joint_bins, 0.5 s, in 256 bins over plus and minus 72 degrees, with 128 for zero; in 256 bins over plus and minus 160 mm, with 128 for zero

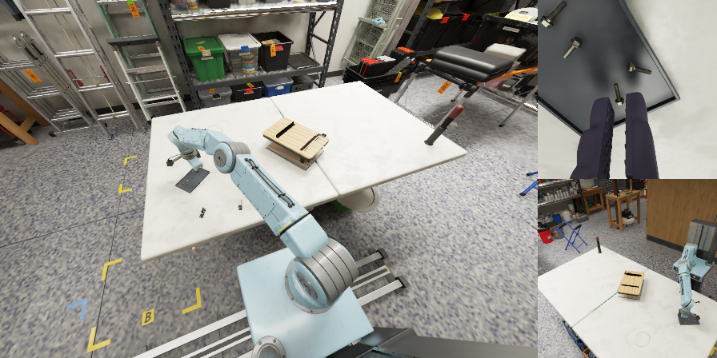R joints -16 77 34 38 -59 85 79, 709 302 28, 0 1 -100, 92 39 0, 11. Torso joints 483. Base. Camera 11 159 704, 59 -21 -78, -34 -94 0

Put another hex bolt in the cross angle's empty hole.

144 126 143 138 140 123 119 38 129 128 128 128
